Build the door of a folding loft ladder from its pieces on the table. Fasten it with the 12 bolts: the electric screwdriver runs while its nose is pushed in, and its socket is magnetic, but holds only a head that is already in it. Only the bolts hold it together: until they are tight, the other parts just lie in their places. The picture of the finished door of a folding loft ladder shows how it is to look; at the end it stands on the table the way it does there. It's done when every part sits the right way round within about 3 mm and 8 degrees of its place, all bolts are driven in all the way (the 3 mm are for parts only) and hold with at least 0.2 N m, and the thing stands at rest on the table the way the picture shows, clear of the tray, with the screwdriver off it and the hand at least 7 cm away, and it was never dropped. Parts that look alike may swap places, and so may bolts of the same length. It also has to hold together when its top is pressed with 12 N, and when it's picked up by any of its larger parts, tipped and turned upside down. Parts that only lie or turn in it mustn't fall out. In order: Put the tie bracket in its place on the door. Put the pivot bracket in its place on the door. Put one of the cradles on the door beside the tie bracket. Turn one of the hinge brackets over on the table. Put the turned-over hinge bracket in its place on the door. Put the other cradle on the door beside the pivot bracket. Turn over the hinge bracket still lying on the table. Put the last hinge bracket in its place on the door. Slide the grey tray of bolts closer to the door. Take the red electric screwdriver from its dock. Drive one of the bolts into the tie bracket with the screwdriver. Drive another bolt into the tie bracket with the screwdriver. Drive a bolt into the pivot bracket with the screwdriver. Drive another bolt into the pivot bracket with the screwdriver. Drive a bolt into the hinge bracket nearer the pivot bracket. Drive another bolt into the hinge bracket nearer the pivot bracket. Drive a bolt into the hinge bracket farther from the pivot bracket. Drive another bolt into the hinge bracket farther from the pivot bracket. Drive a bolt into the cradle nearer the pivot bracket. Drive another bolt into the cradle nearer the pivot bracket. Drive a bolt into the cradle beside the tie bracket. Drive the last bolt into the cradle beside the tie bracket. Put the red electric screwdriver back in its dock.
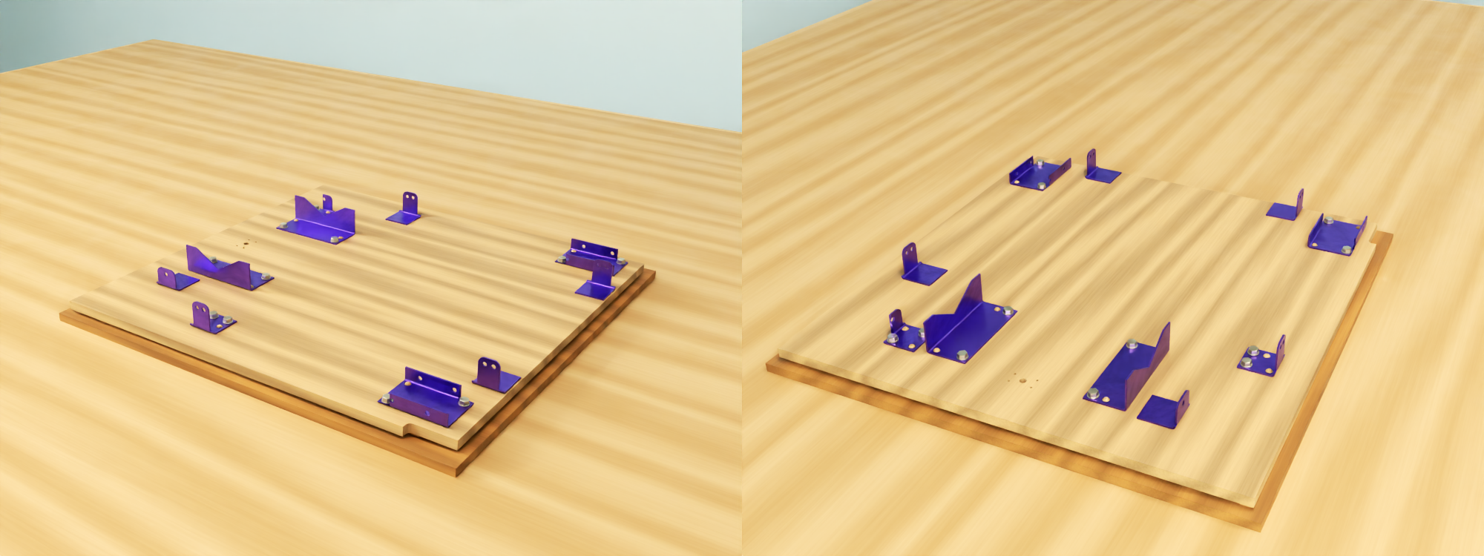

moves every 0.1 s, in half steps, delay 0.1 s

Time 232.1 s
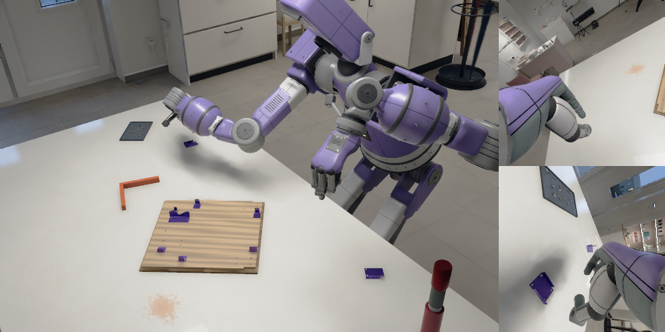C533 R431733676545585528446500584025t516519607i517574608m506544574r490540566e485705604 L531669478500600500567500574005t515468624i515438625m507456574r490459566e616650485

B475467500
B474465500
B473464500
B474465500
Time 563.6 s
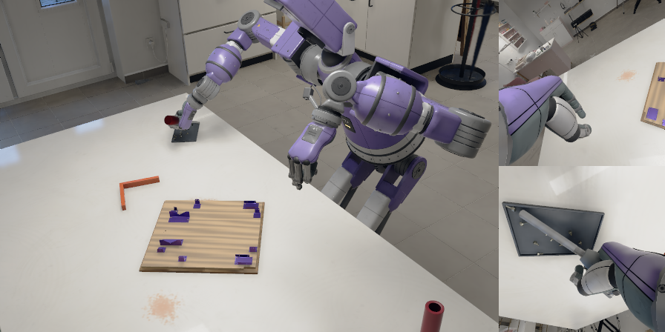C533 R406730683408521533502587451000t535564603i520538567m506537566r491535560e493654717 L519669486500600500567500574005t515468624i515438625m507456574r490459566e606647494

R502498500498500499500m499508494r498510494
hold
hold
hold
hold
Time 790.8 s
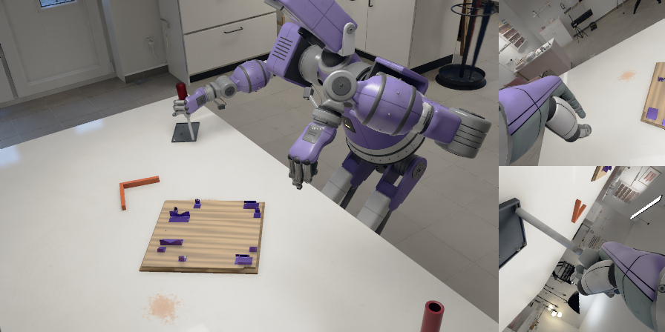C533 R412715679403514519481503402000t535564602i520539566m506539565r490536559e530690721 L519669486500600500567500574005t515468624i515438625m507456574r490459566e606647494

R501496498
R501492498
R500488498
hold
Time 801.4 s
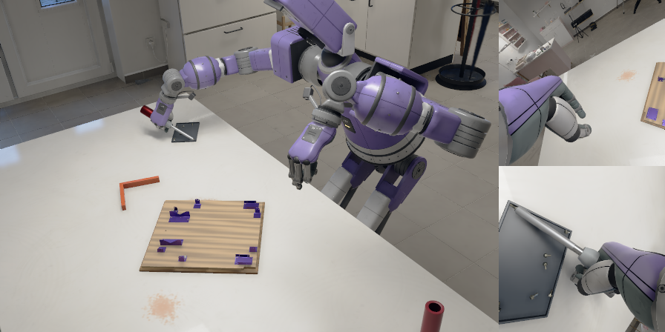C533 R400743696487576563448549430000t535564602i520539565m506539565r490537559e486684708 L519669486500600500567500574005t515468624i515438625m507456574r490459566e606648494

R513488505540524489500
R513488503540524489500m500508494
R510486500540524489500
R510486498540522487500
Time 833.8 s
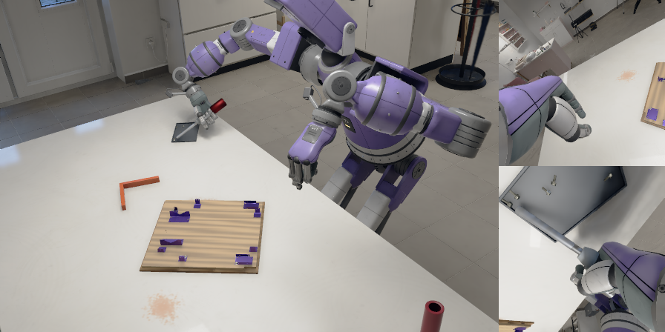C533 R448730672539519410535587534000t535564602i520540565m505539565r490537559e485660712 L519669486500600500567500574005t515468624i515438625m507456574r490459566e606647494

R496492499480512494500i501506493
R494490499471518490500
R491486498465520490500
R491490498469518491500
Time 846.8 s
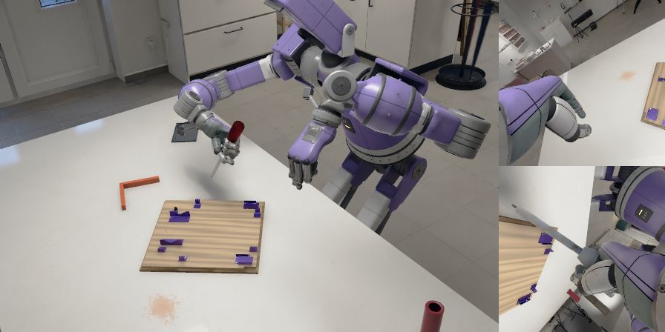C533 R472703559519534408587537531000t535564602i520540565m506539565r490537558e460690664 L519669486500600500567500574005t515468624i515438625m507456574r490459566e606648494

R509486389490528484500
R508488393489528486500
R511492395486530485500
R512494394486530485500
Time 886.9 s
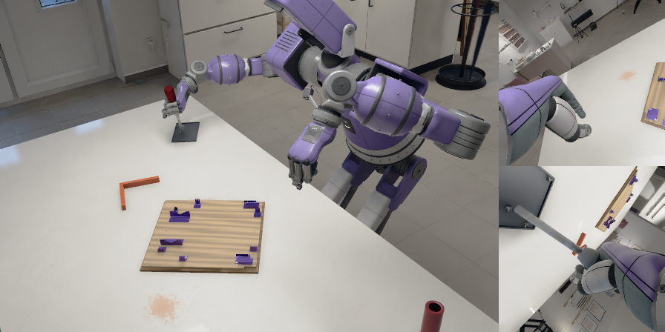C533 R401714671406520472533532411000t535564602i521540565m505539565r490538558e510693717 L519669486500600500567500574005t515468624i515438625m507456574r490459566e606648494

R506496515487500505500
R507492521483500506500m500508495
R508492525481498508500
R508494527479498509500i500507493
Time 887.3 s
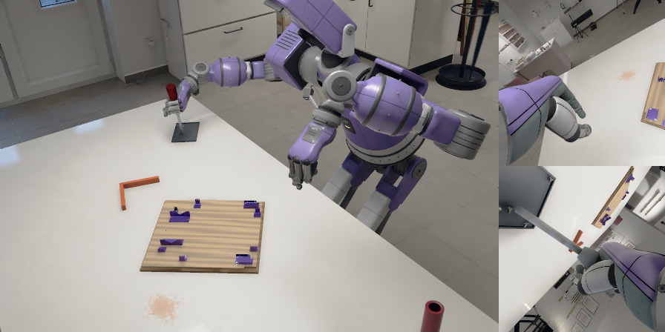C533 R402713674405514471532526409000t535564602i521540565m506539565r490538558e512697715 L519669486500600500567500574005t515468624i515438625m507456574r490459566e606648494

R510494524479500509500
R509494522479500509500r499507495
R509494522479498509500
R507494523481498508500m499508495
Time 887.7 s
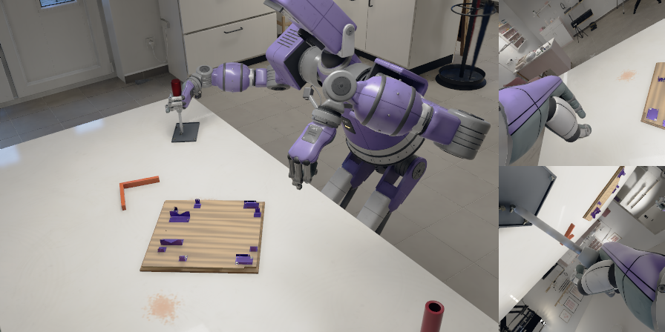C533 R404711679405502469531514406000t535564602i520540565m506539565r490538558e514704711 L519669486500600500567500574005t515468624i515438625m507456574r490459566e606648494

R506496519485500506500r500507495
R503502512490500502500
R501506506496500501500
R500508502
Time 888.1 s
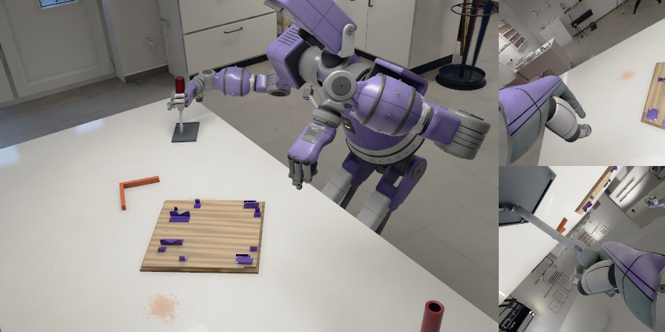C533 R406711683405494468532505405000t535564602i520540565m505539565r490538558e514708708 L519669486500600500567500574005t515468624i515438625m507456574r490459566e606648494

R503508495
R505504487500498498500
R508504480500494498500
R507504478500494500500i501506493
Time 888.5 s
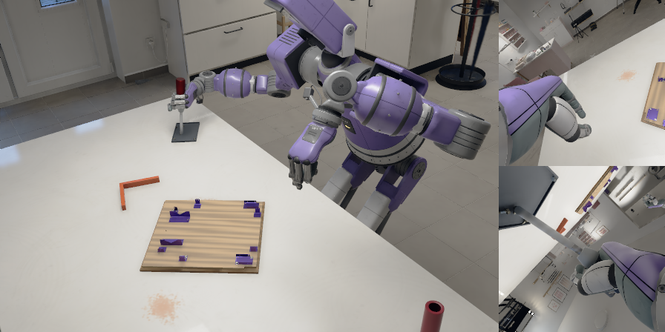C533 R406712682406494468532505405000t535564602i520540565m505539565r490538558e515709708 L519669486500600500567500574005t515468624i515438625m507456574r490459566e606648494

R505504478500494500500m501508494
R504504481
R502502483500496500500
R501504485500496500500
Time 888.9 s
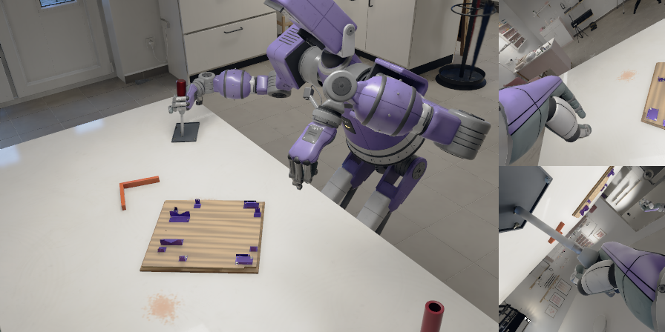C533 R407712678407494464536505407000t535564602i520540565m506539564r490538558e515709707 L519669486500600500567500574005t515468624i515438625m507456574r490459566e606648494

R496504484500494500500m500508495
R494504485
R492502485498496500500
R492502483498496500500
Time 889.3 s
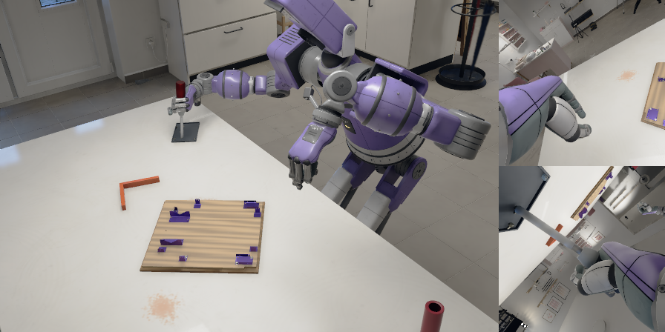C533 R407712675408494461539506408000t535564602i520540565m506539564r490538558e513709707 L519669486500600500567500574005t515468624i515438625m507456574r490459566e606648494

R488504482498494500500
R483504481500494500500
R480502484500494500500r499507495
R482502492
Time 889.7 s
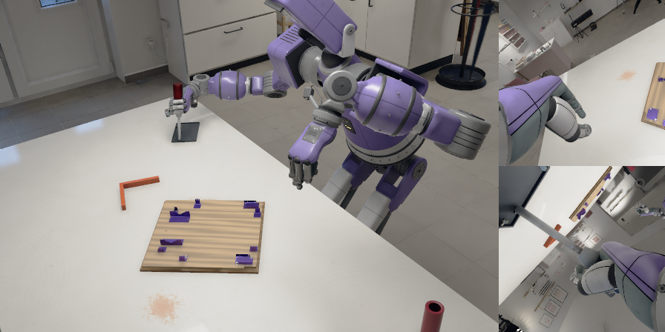C533 R405712671410494457542505410000t535564602i520540565m506539565r490538558e509709706 L519669486500600500567500574005t515468624i515438625m507456574r490459566e606648494

R485502495
R485502499i501507494
R487502499
R490502500m499508495
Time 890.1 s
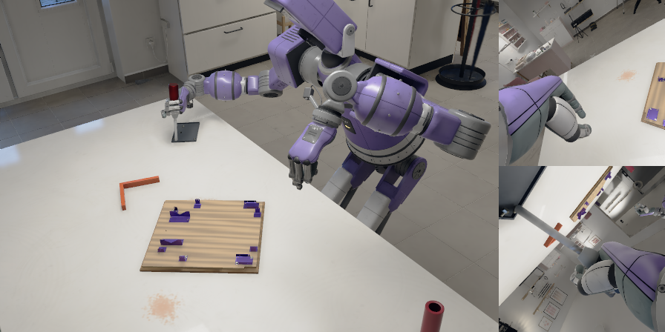C533 R402712670410495456544505410000t535564602i520540565m506539565r490538558e506708706 L519669486500600500567500574005t515468624i515438625m507456574r490459566e606648494

R494500499
R498496499
R500492500
R502488501m500508495
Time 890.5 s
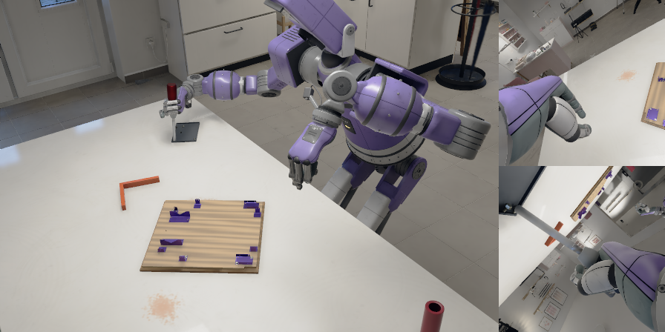C533 R400712670410495456544505410000t535564602i520540565m505539565r490538558e504707706 L519669486500600500567500574005t515468624i515438625m507456574r490459566e606648494

R502488501
hold
hold
hold
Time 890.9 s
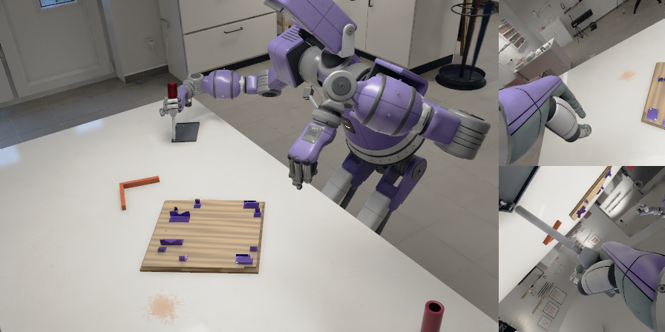C533 R401710670410494456543505410000t535564602i520540565m505539565r490538558e505707706 L519669486500600500567500574005t515468624i515438625m507456574r490459566e606648494

hold
hold
hold
Ri501506493m501508495
hold
hold
hold
hold
hold
Rm499508495
hold
hold
hold
hold
hold
hold
hold
Ri500506493
Rm500508494
hold
hold
hold
hold
hold
hold
hold
Rm500508495
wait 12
Ri501507494
Rm501508495
hold
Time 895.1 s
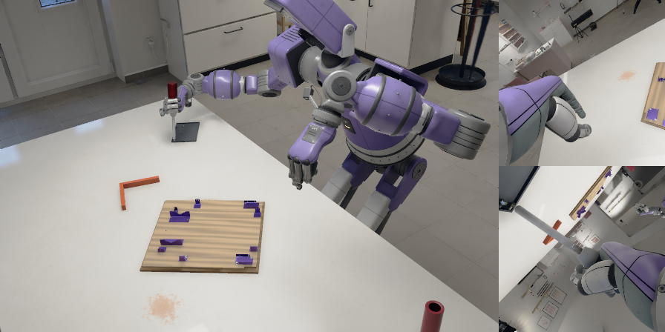C533 R401710670410494456543505410000t535564602i520540565m505539565r490538558e505707706 L519669486500600500567500574005t515468624i515438625m507456574r490459566e606648494

hold
Rm500508495
hold
Ri501506493
hold
Rm499508495
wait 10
Ri500506493
hold
hold
hold
hold
hold
hold
Rm501508494
R500498500
R496496499504504493500
R490492500509508488500
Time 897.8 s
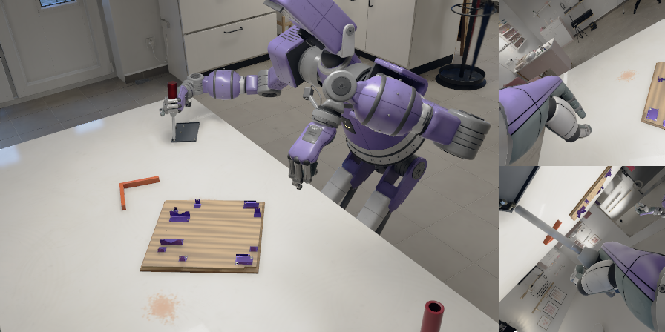C533 R401710670410494456543505410000t535564602i520540565m506539564r490537558e505707706 L519669486500600500567500574005t515468624i515438625m507456574r490459566e606648494

R487490507517518484500
R486490511523528482500r500507495
R488494519531540483500m499508495
R490502527535546484500
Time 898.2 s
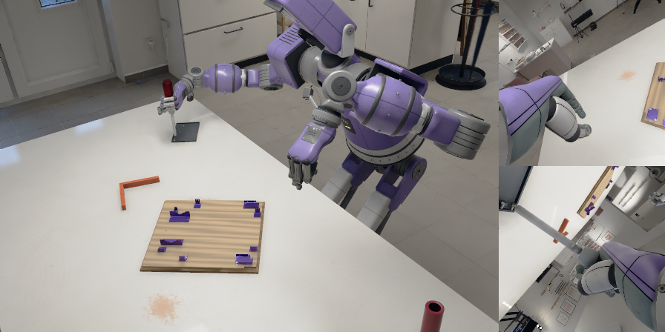C533 R398709672406507468533511406000t535564602i520540565m506539564r490537558e507701711 L519669486500600500567500574005t515468624i515438625m507456574r490459566e606648494

R491512531535548484500
R492520528530542487500e498402537
R492522520522532489500e487422522
R493520514515522492500i501506493
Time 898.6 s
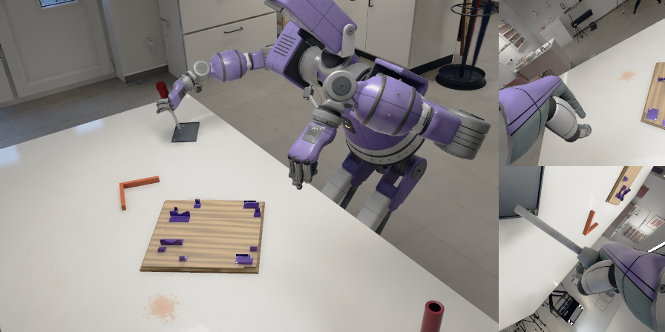C533 R395712679402520502505532405000t535564602i520540565m505539564r490537558e511684720 L519669486500600500567500574005t515468624i515438625m507456574r490459566e606648494

R496514507
R499508504501504498500
Rr499507496
hold
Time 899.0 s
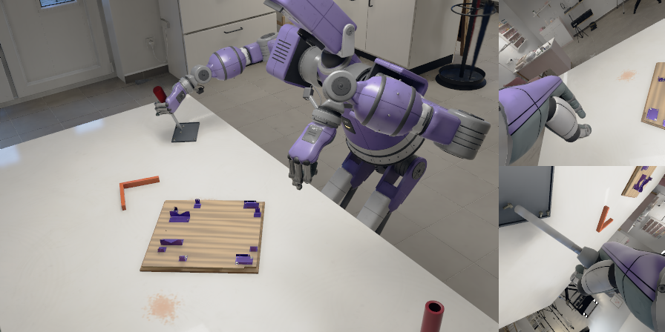C533 R394715681403523513496538408000t535564602i520540565m505539564r490537558e508677722 L519669486500600500567500574005t515468624i515438625m507456574r490459566e606648494

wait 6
Rm501508495
hold
hold
Rm500508495
hold
hold
hold
hold
Rm499508495
hold
hold
hold
Rr499506495
R502500500498500500500
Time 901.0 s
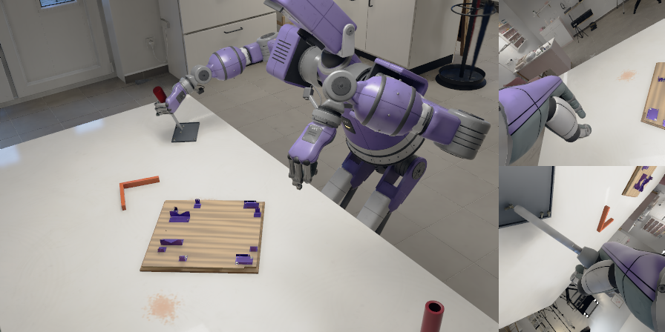C533 R395715681404523513496538408000t535564602i520540565m505539565r490538558e508677722 L519669486500600500567500574005t515468624i515438625m507456574r490459566e606648494

R505496503495500503500
R509494510492500508500e521518501
R514492515488500511500
R519492518487500513500
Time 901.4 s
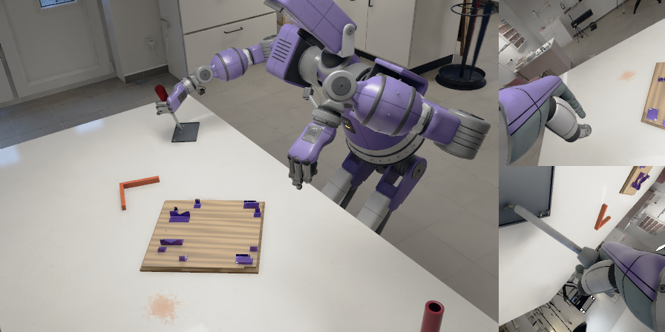C533 R396714682403519513495534406000t535564602i520540565m505539565r490537558e510679722 L519669486500600500567500574005t515468624i515438625m507456574r490459566e606648494

R520490516485500516500
R520490516484498518500
R519490518484498518500m501508495
R519490518483500516500
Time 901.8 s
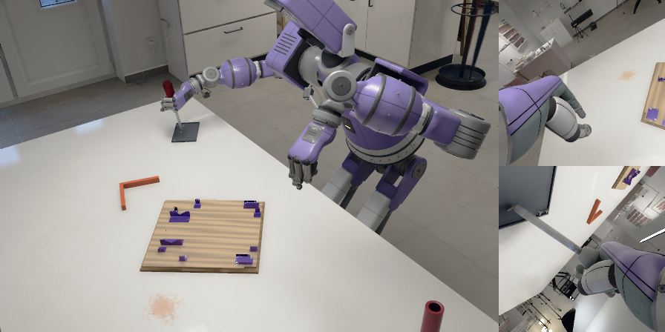C533 R400712686401508511491523403000t535564602i520540565m505539565r490537558e520695718 L519669486500600500567500574005t515468624i515438625m507456574r490459566e606648494

R519492518485500516500i500507494
R516494515487500515500
R511500512492500510500
R505506505495500505500
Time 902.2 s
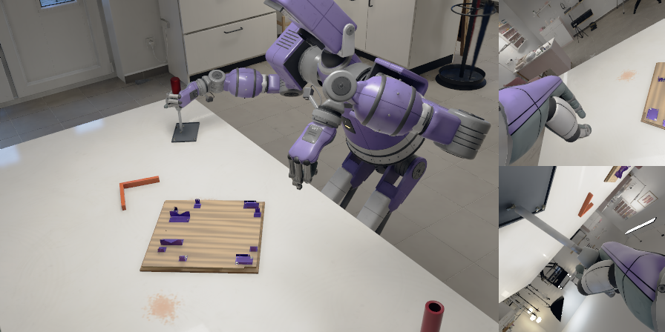C533 R403711690401498511489512401000t535564602i520540565m506539564r490537558e526710709 L519669486500600500567500574005t515468624i515438625m507456574r490459566e606648494

R502508501498500500500
R500508502500502498500m499508495r500507496
R507504511500512498500i501506493
R513502520500522498500
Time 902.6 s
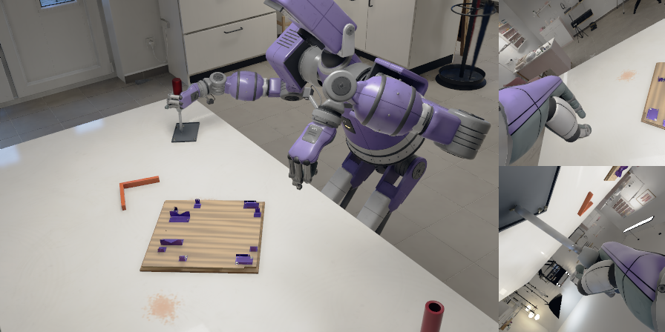C533 R404712690401497512488510401000t535564602i520540565m505540565r490538558e527713706 L519669486500600500567500574005t515468624i515438625m507456574r490459566e606648494

R518502527501530498500
R522502532502534500500
R524498531500536500500
R524496531500536502500
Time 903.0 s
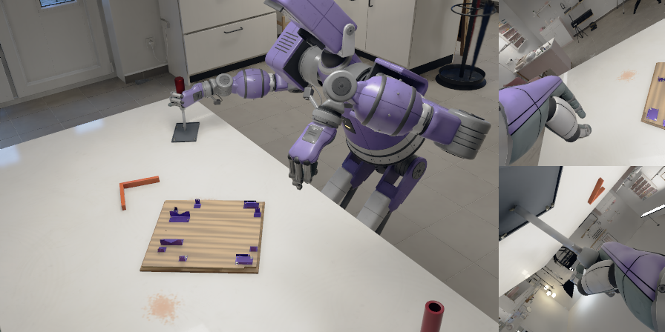C533 R408712697406497533466511406000t535564602i520540565m505540565r490538558e533707711 L519669486500600500567500574005t515468624i515438625m507456574r490459566e606648494

R524496525499534502500e489396552
R525500529498536500500
R528500533500538498500
R528498533502538500500r499507496
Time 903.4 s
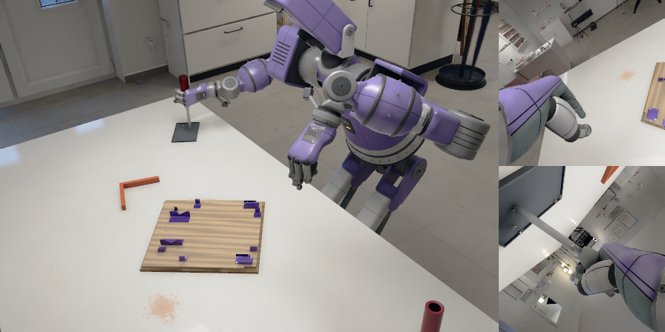C533 R414712704417497556444510417000t535564602i520540565m505540565r490538558e533686722 L519669486500600500567500574005t515468624i515438625m507456574r490459566e606648494

R530500532502538500500m501508495
R530500530500538500500e492496500
R529500528500536498500
R524500525500532498500m500508495r499506495
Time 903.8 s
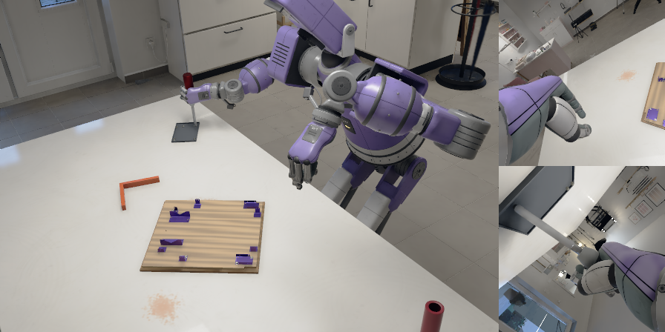C533 R421712711435497576424510435000t535564602i520540565m506540565r490538558e532683723 L519669486500600500567500574005t515468624i515438625m507456574r490459566e606648494

R516500523500522500500i501506493
R506500519500510500500
R504500516500504498500
R503500514
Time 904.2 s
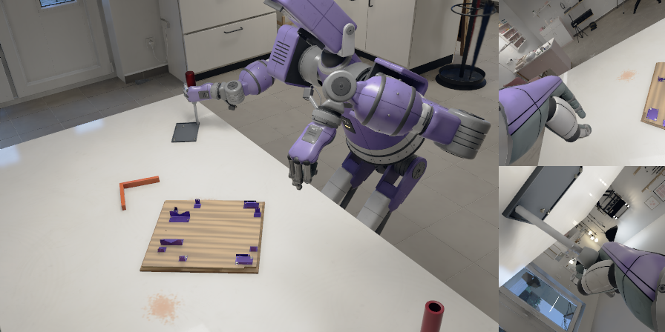C533 R424712716445497584417510446000t535564602i521540565m506540565r490537558e532684723 L519669486500600500567500574005t515468624i515438625m507456574r490459566e606648494

R503500512r499507496
hold
R500496502
R500492500m499508495
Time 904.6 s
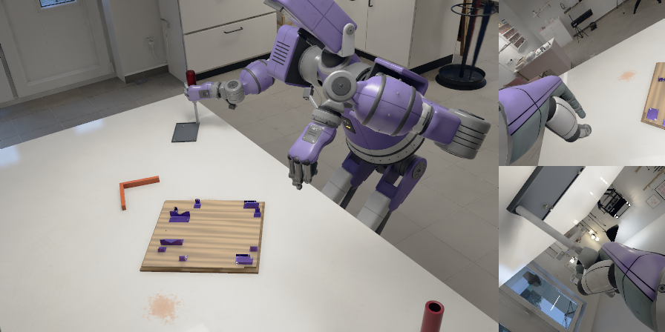C533 R424712718446497584416510447000t535564602i521540565m506540565r490537558e533684723 L519669486500600500567500574005t515468624i515438625m507456574r490459566e606648494

R500490498
R499490496i501507493
R499492496
hold
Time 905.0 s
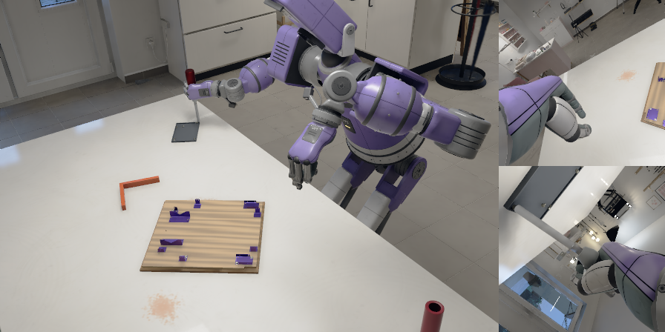C533 R424710718446497584416511446000t535564602i521540565m505540564r490538558e533683723 L519669486500600500567500574005t515468624i515438625m507456574r490459566e606648494

R500498500
Rm500508495
R500498500498500500500
hold
hold
Ri500507493
hold
hold
Rm501508495
hold
hold
Rr500506496
Rm500508495
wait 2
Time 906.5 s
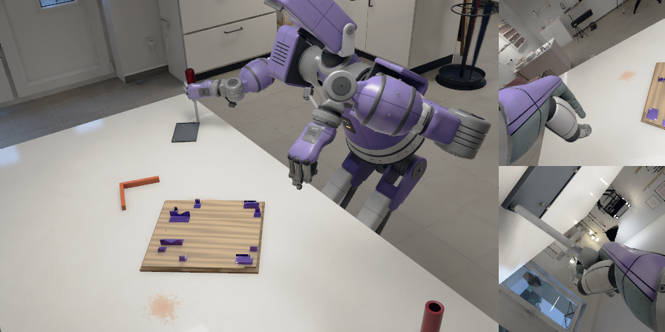C533 R424710718446497584416510446000t535564602i520540565m505540565r490538558e533683723 L519669486500600500567500574005t515468624i515438625m507456574r490459566e606648494

hold
Ri501506493
Rm499508495
hold
hold
hold
hold
Rm500508495
hold
hold
Rr499506496
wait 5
Rm501508495
hold
hold
Rm500508495
hold
hold
hold
hold
R498500500498498499500
R494500501495494495500
R483502498495488489500m499508495
R471502488499480480500e476452514
